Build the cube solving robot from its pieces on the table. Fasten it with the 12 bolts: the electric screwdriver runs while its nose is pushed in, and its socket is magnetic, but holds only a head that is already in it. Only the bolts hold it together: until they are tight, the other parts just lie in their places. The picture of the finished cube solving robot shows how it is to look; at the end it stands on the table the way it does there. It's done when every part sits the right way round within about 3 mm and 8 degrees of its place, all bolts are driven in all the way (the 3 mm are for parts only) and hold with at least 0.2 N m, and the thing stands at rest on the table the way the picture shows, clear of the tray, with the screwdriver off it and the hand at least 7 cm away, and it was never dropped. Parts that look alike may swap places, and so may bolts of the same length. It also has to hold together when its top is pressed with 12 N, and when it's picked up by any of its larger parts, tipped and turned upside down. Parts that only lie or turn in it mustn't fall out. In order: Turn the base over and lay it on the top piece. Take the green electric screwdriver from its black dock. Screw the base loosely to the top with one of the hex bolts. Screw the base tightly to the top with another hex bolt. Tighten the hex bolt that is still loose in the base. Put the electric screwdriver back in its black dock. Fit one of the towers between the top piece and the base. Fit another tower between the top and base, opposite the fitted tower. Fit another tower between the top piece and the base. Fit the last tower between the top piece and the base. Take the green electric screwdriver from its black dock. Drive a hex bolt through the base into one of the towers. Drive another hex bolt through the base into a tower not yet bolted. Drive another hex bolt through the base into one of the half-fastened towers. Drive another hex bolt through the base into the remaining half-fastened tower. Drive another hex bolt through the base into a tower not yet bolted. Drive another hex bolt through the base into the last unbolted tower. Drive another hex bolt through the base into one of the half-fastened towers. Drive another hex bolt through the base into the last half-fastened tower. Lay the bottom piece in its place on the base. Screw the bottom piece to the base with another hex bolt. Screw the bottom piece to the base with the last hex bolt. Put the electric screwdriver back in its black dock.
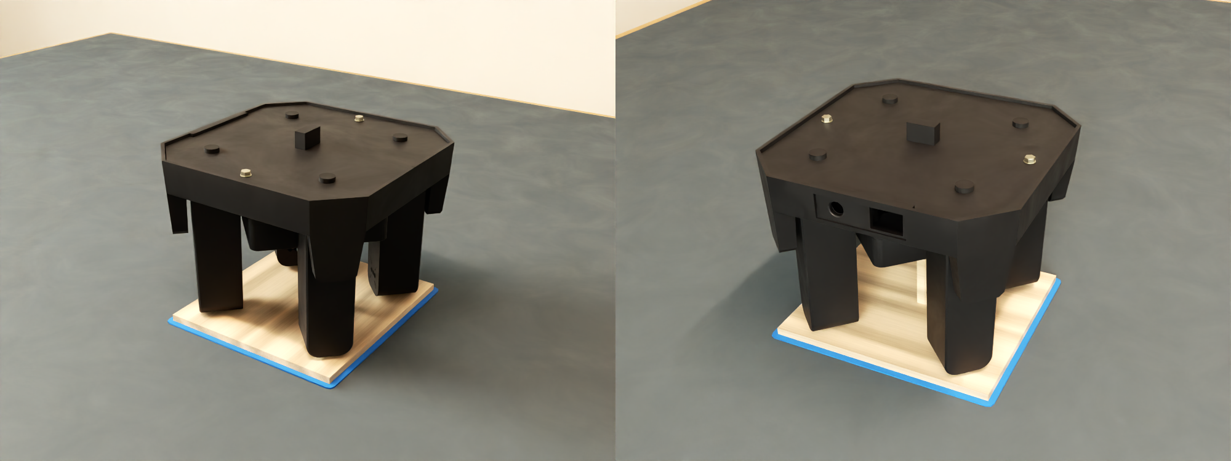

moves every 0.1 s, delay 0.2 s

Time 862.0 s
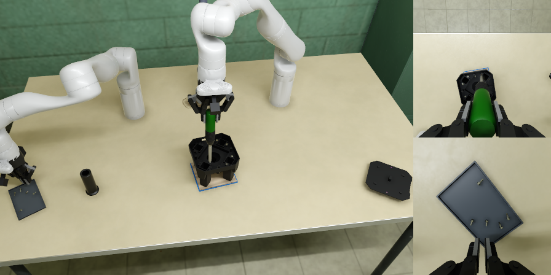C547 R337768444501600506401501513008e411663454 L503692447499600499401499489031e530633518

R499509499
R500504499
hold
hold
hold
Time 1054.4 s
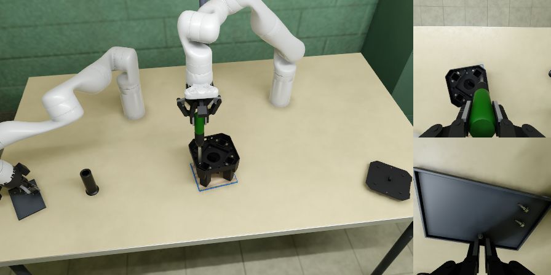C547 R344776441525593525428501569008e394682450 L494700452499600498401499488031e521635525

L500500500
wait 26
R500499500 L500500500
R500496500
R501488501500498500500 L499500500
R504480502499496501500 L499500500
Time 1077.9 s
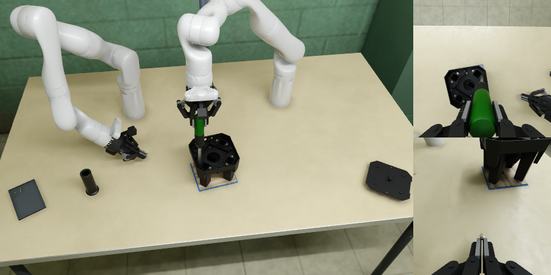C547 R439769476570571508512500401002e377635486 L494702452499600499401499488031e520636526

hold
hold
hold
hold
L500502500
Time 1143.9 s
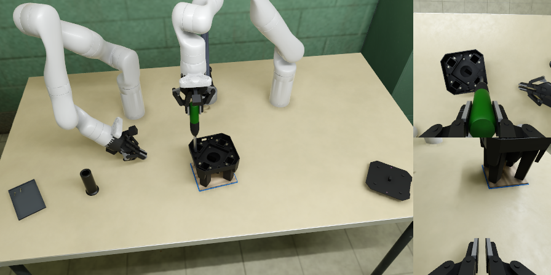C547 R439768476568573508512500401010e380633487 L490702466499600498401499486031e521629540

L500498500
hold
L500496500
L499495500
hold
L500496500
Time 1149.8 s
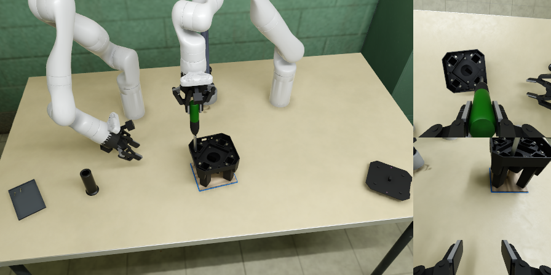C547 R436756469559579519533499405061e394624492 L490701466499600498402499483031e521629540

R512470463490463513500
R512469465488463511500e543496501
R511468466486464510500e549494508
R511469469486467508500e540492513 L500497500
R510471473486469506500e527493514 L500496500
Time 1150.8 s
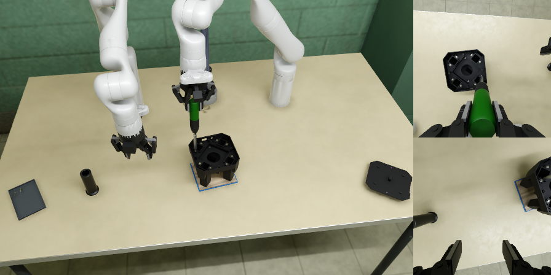C547 R446724436501599511600499498060e431617500 L490698466499600498401499483031e522629539

R508471488488474497500 L493483497503493501500e495511483
R507475497489476496500 L489488498504489501500
R505480504490478495500 L487492497505485501500
R504483508491479495500 L486494496505484502500
R502488512493482495500 L486499496505484503500
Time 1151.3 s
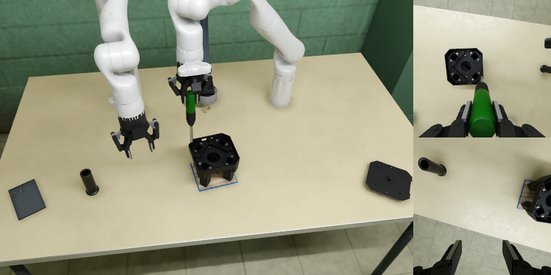C547 R450708428506599489589499546060e429611512 L487689466498600502404498473031e521632532

R500492517494484495500 L487504497505484503500
R499495519495484494500 L487508497505483503500
R499495519495484494500 L487507497505483503500
R499498518496485494500 L488507497504484503500
R499500518496486494500 L490509498504485503500
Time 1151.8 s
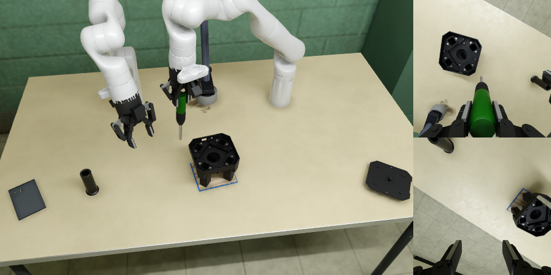C547 R451702435521596481568500574060e422607526 L480690464492599509416498445031e521638521

R499503518497486494500 L491510498503486504500
R499503518497486494500 L491510497503486504500e495500506
R498504518497487495500 L491509498503486503500
R498505518497487495500 L492511498503486503500
R498506519498486494500e493500501 L492513498503485504500
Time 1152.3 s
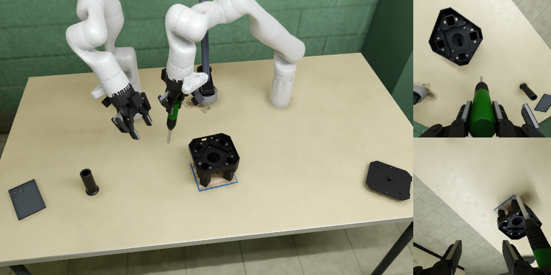C547 R451703445537591482545499589060e418605534 L474695462482598512435498424031e520639521

R498508519499485493500 L492513498502483505500
R499508519499485493500e490501494 L492512498502483505500
R500509518498486493500 L491515498502481505500
R503512516498487494500 L490520497503476507500
R506515512500490495500 L491521498503476507500
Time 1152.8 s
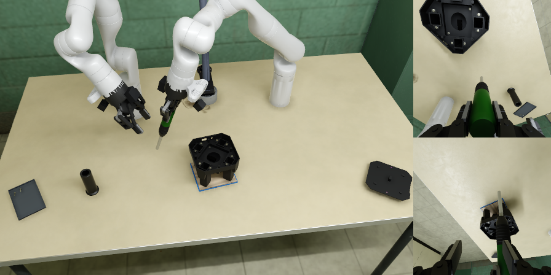C547 R450706455550586490520500598060e415605535 L469703461471595511461498408031e518638526

R506512506 L495515498501482505500
R504508501 L497507499500490503500
R502503500500499500500 L499503500500496501500
R501501500
R500500500 L500499500
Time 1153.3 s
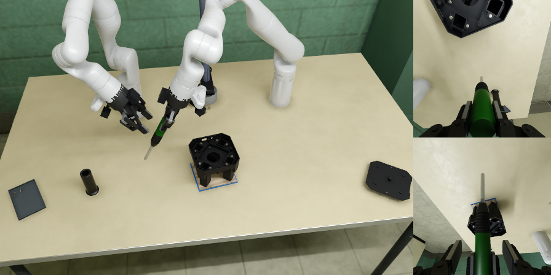C547 R452712460557582496507500600060e412606530 L465711460460591501494499400031e516635535

hold
L500499500500500501500
hold
hold
hold
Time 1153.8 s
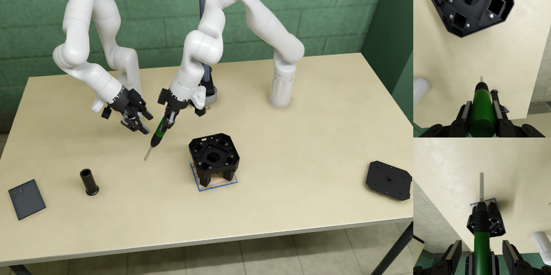C547 R452712460557582497506500600060e412606530 L465712460460591501495499400031e516635535

hold
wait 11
R501501500
R503503500
R505507500
R506510500
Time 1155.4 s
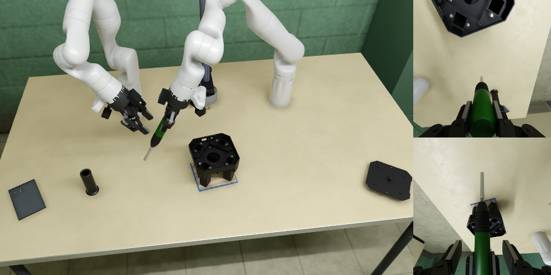C547 R453712460557582496506500600060e412606530 L465712460459591501495499400031e516635536

R509513499
R511515499
R512517500
R511516499
R510514500
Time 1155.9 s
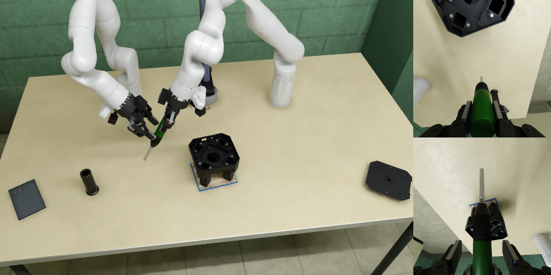C547 R457719460557582497505500600060e412607526 L465712460459591501495499400031e516635536

R508511500499501500500
R506508499
R504505500
R502502500
hold
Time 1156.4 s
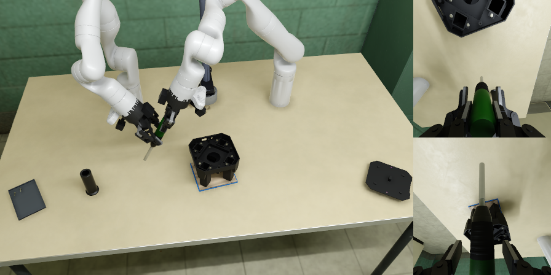C547 R462725459557582496506501600060e412608522 L465712460459591501495499400031e516635536

hold
R500500499500500500460
R500500499500500500460
R500500500500500500460
R500500500500500500463
L500499500
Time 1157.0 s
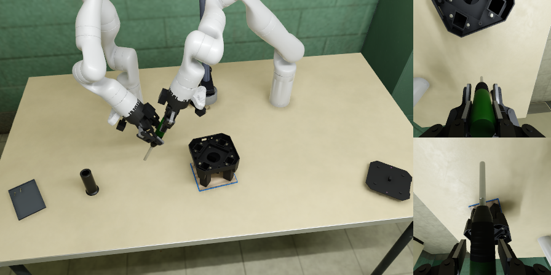C547 R462726459557582496506501600037e412608521 L465712460459591501495499400031e516635536

hold
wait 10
L500499500500500500519
hold
L500500500
hold
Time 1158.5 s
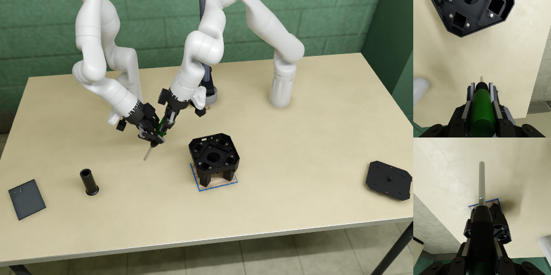C547 R462726459557582496506501600030e412608521 L465712460459591501495499400033e516635536

hold
hold
hold
L501498500
L503494500
L506486500e503497501
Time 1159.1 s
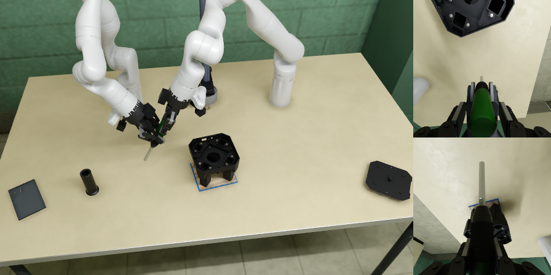C547 R462726459557582496506501600030e412608521 L465712460459591501495499400050e516635536

L509478499
L510475500
L511475498
L510480499
L507485500
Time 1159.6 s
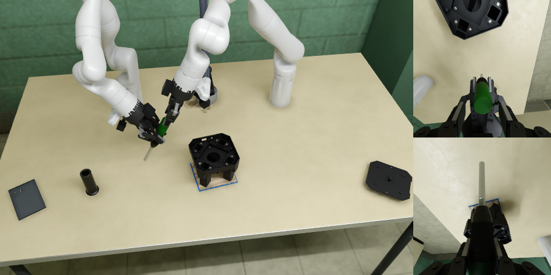C547 R462726459557582496506501600030e412608521 L469702460459591501495499400050e519632536

L503492500
hold
hold
hold
hold
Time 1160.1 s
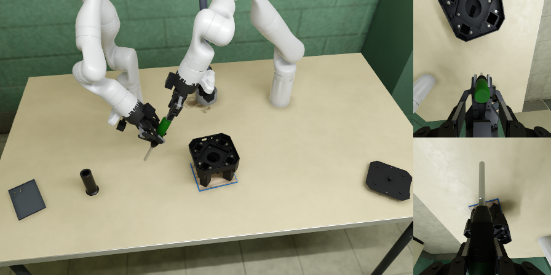C547 R462726459557582496506501600030e412608521 L472697459459591501495499400050e522630535

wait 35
L501500500500500500472
L505500500500499500500
L512500499500498499500
L524500498500496498500
L536500498500494498500e508491509
L547501497500492497500
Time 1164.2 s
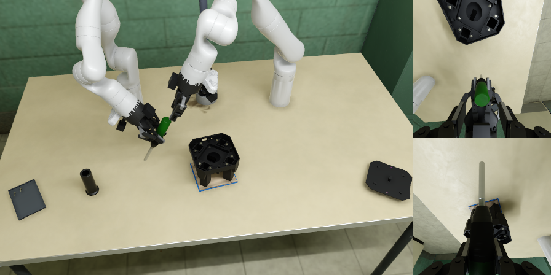C547 R462726459557582496506501600030e412608521 L476697459460592500497499400050e523629536

L553502497500492497500
L556505497501491496500
L556506497501491496500e512491505
L554508498501491496500
L554509497501491496500
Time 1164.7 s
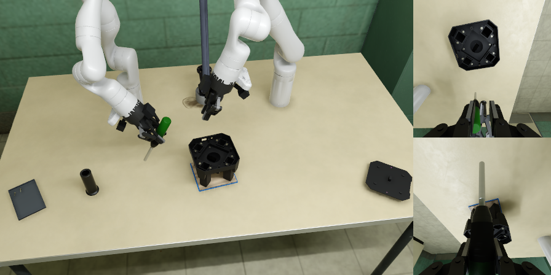C547 R462726459558582496506501600030e412608521 L502698458465594495512499401022e530623541

L555510496501491496500
L554511496501491496500e508497496
L555510496501491496500
L555511496501491496500
L556512496501490496500e507500488
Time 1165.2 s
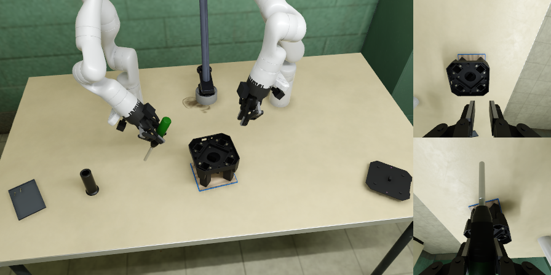C547 R462726459557582496506501600030e412608521 L531704457472596491529500404022e536619541

L554513496501491497500
L554513496501491497500
L555513496501491496500
L555514497502491496500e507506476
L555516497502491497500
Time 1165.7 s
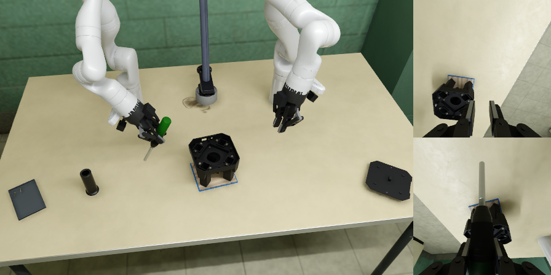C547 R462726459557582496506501600030e412608521 L561710455479597489545500410022e541619534

L554516497502491497500
L553516497502491497500
L553517498502491497500e512512470
L554517498501490497500
L553518498502490497500
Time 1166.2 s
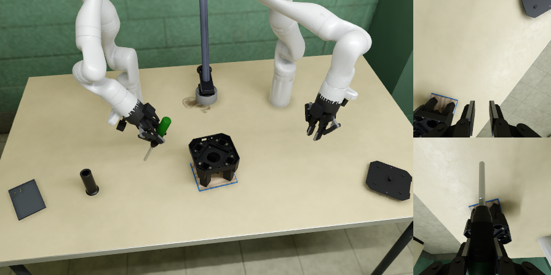C547 R462726459557582496506501600030e412608521 L590719454486598490559500419022e548623520

L553518498502491497500
L552518497502491497500
L552516497502491497500e524519468
L551517497502491497500
L552519497502491498500
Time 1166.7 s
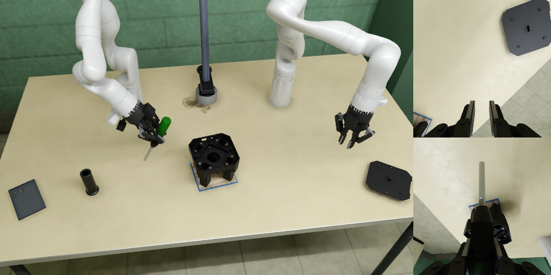C547 R462726459557582496506501600030e412608521 L619729454492599492572500431022e559630503

L552522496502491498500
L552523496502491498500e533526471
L550523496502491498500
L550524498503491498500
L546522498502491498500
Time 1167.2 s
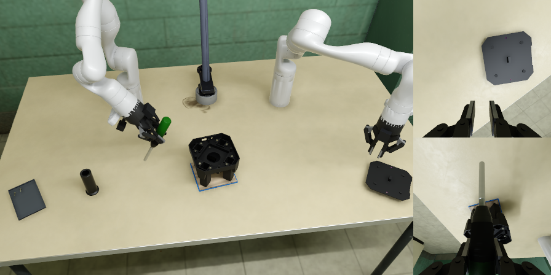C547 R462726459557582496506501600030e412608521 L646740452497600496582501443022e576642487

L539521498502492498500
L529516498501495498500
L519511499500497499500
L510504499500498499500
hold
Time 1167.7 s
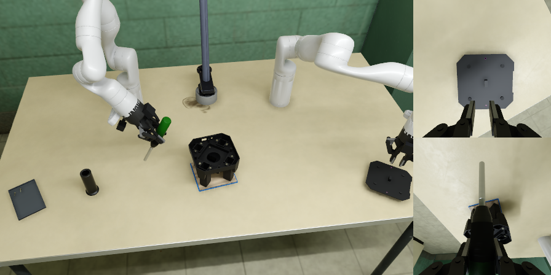C547 R462726459557582496506501600030e412608521 L667750452499600501589501455022e594656478

hold
hold
hold
hold
hold
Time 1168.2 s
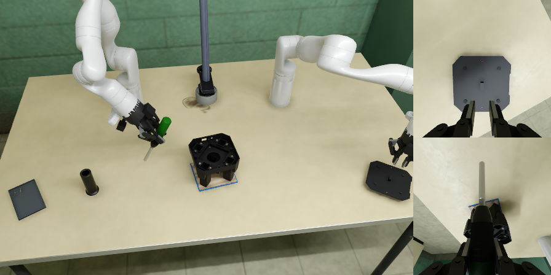C547 R462726459557582496506501600030e412608521 L669751452500600501590500456022e596657477

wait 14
L500501500
L500505500499500501500
L500510501e502506497
L501517502499500502500
L500523500499500503500
L502527502499500502500
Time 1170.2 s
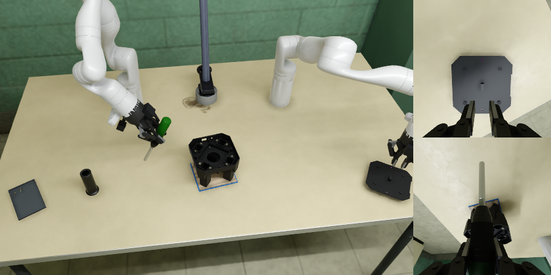C547 R462726459557582496506501600030e412608521 L669754452499600500590501456022e596658477

L501527501498500502500
L501523500
L500521500
L499518499
L501514501500500500500e501510495
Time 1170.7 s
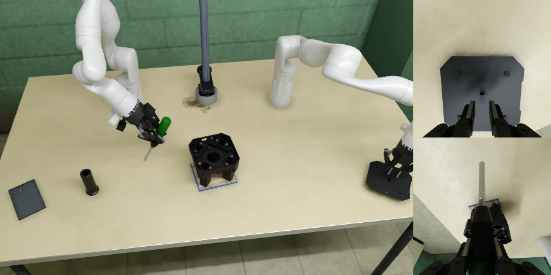C547 R462726459557582496506501600030e412608521 L669767452495600498590504456022e601663475

L500510501
L500505500
L500502500
hold
hold
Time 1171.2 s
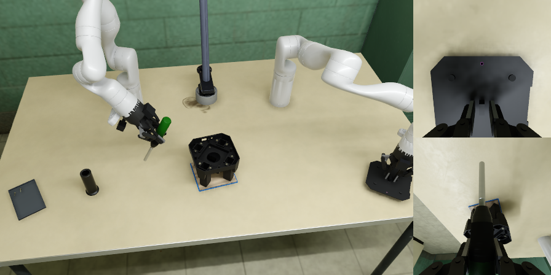C547 R462726459557582496506501600030e412608521 L669773452495600498590504456022e601667473

L500500500500500500478
hold
hold
hold
hold
hold
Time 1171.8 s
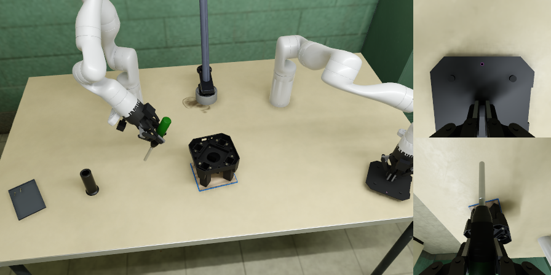C547 R462726459557582496506501600030e412608521 L669773452495600498590504456007e601667473

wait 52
L500498500
L500494500
L500487499
L499480499
L496476499500503500500
L490474500500508500500
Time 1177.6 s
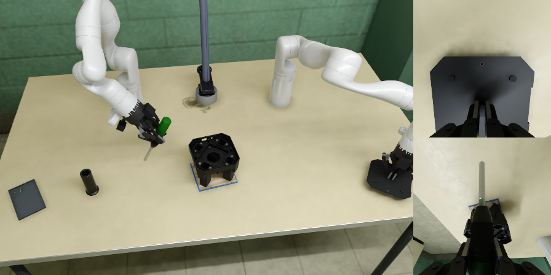C547 R462726459557582496506501600030e412608521 L669770452495600498590504456007e601666473

L481475502500514500500
L471477503500521500500e475478509
L463480504501527500500
L458481505501531499500
L456482505501533499500
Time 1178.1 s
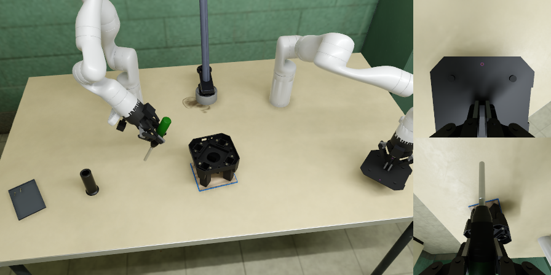C547 R462726459557582496506501600030e412608521 L659757453495600498576503435007e594656478

L455483505501533500500
L454483504501533500500e467476522
L455485504500533500500
L454487504500533500500
L457488504500531499500
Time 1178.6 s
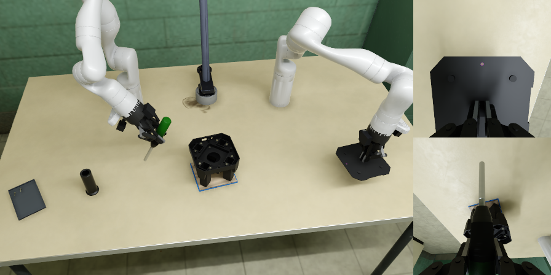C547 R462726459557582496506501600030e412608521 L635747455496600502524503403007e576641488

L456488503500530500500e474482526
L453489504500531500500
L451489504500532500500
L451491504500533500500
L452492504500533500500
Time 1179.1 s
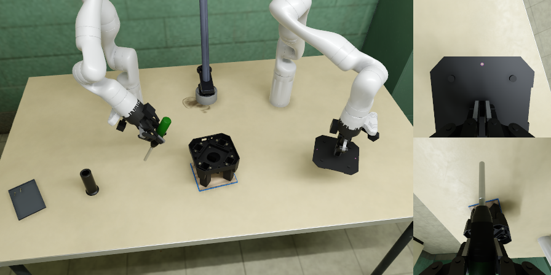C547 R462726459557582496506501600030e412608521 L611741457498600503465502406007e562630502

L453492503499533500500
L453492504500533500500e487489526
L453493505500533500500
L453494504500532500500
L453493504499532500500
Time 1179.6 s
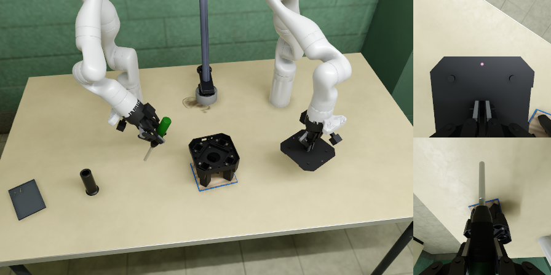C547 R462726459557582496506501600030e412608521 L585737458501600503417502444007e554622517

L453494504500532500500
L455494503499531501500
L455497503500531501500e493498511
L454497503500531501500
L452498503500532500500
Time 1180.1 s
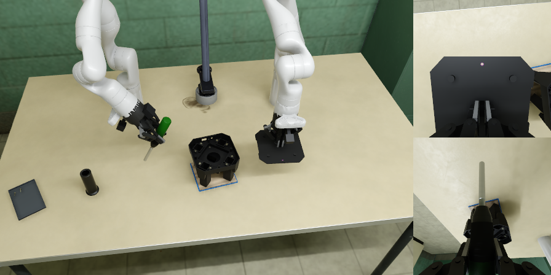C547 R462726459557582496506501600030e412608521 L560734460502600501400502501007e550618527

L452498503499533501500
L451499504500533501500
L451500505500533501500
L451502505500533501500e486506500
L451503504500532501500
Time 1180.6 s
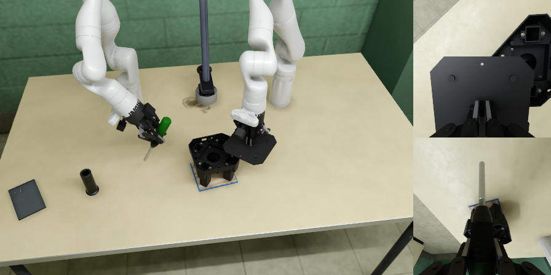C547 R462726459557582496506501600030e412608521 L534733461501600500419501558007e546618530

L454506504500530500500
L460507503500527501500
L469510502500521501500
L479511500499514501500
L488512500500508501500
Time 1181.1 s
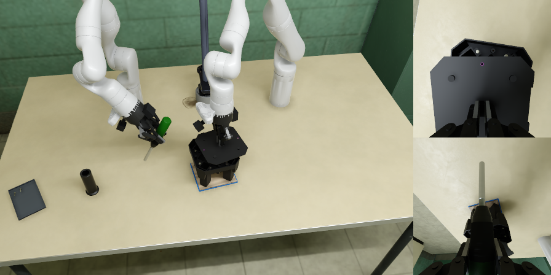C547 R462726459557582496506501600030e412608521 L511736463500600500462500592007e539622528

L495510500
L500506499500501500500
L501502500
hold
hold
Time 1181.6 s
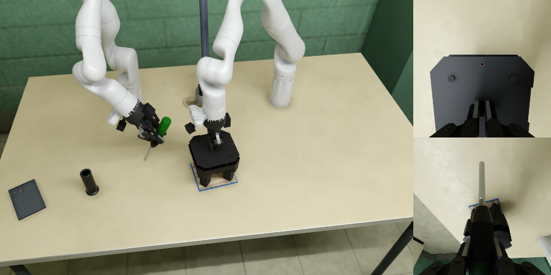C547 R462726459557582496506501600030e412608521 L506741463500600499472500596007e536625526

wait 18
L500500500
L500501500500500501500
L499503501501500502500
L499504501502500503500
L499504501502500504500
L499504501502500504500
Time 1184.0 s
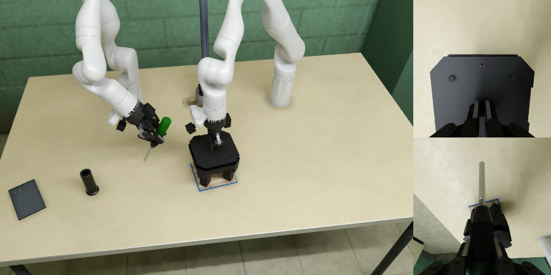C547 R462726459557582496506501600030e412608521 L506742463499600500472500596007e537625525

L499503500
L499503500
L500503500
L501502500
L501501500
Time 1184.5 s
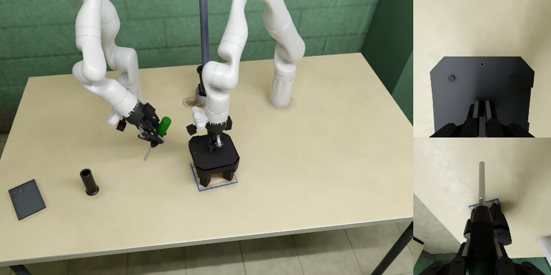C547 R462726459557582496506501600030e412608521 L505744463494600502472496596007e539625523

L501501499
L502500498
L503500498
L503501499499500499500
L503502499498500498500
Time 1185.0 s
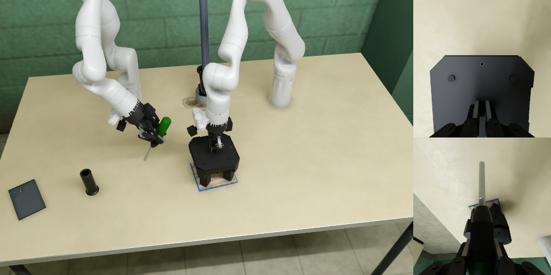C547 R462726459557582496506501600030e412608521 L506745463494600502472496596007e539625523

L502503499498500497500
L502503498498499496500
L502503499
L502503499499500498500
L502503499499500498500
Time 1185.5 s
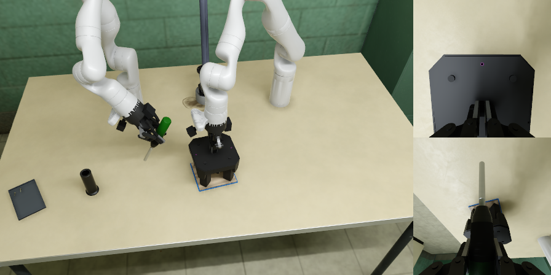C547 R462726459557582496506501600030e412608521 L506746463497600500472499596007e536626524

L501503499
hold
hold
L501502499500500500514
L501502499500500500513
hold
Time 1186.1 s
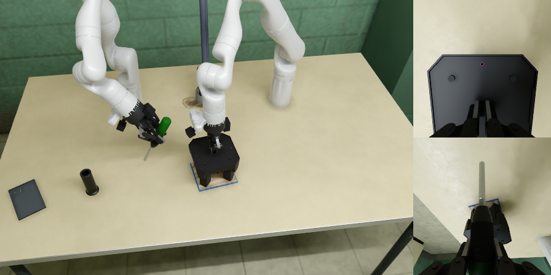C547 R462726459557582496506501600030e412608521 L506746463500600499472501596007e535626524

hold
hold
hold
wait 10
L500497501
L500494501
